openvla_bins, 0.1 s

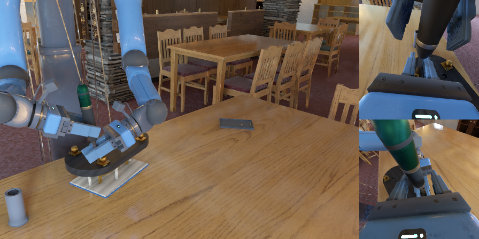R -234 19 866, 80 22 55, 47 35 -81, 60. L -248 96 891, -78 53 -32, -53 -31 79, 22. Base. Camera 573, 3 -92 -38

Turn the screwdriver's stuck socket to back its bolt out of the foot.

128 128 128 128 128 128 161 128 127 129 130 138 132 59 128 128 128
